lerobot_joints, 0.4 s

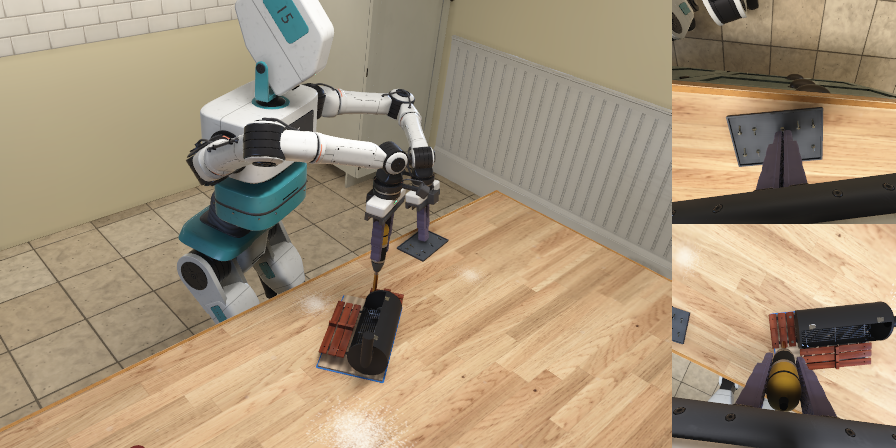R joints 127 24 -125 91 -55 74 52, 481 -133 192, 0 -1 -100, 0 -100 1, 36. L joints 80 52 -91 108 -106 78 -129, 478 229 25, 17 -2 -99, 13 99 0, 2. Torso joints 288. Base. Camera 935 -1310 1094, -37 75 -55, 88 48 6
{"right_j1.pos": 127.4, "right_j2.pos": 23.9, "right_j3.pos": -125.0, "right_j4.pos": 91.3, "right_j5.pos": -55.2, "right_j6.pos": 74.5, "right_j7.pos": 51.9, "right_grip.pos": 28, "left_j1.pos": 79.9, "left_j2.pos": 51.8, "left_j3.pos": -90.7, "left_j4.pos": 108.0, "left_j5.pos": -106.2, "left_j6.pos": 77.6, "left_j7.pos": -129.5, "left_grip.pos": 1, "t1.pos": 288.0, "forward.pos": 0.0, "left.pos": 0.0, "turn_left.pos": 0.0}

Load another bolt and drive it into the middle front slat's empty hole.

{"right_j1.pos": 128.2, "right_j2.pos": 23.5, "right_j3.pos": -125.8, "right_j4.pos": 91.3, "right_j5.pos": -54.3, "right_j6.pos": 74.1, "right_j7.pos": 51.6, "right_grip.pos": 20, "left_j1.pos": 84.7, "left_j2.pos": 46.0, "left_j3.pos": -91.1, "left_j4.pos": 104.7, "left_j5.pos": -98.8, "left_j6.pos": 83.9, "left_j7.pos": -114.5, "left_grip.pos": 0, "t1.pos": 287.0, "forward.pos": 0.0, "left.pos": 0.0, "turn_left.pos": 0.0}
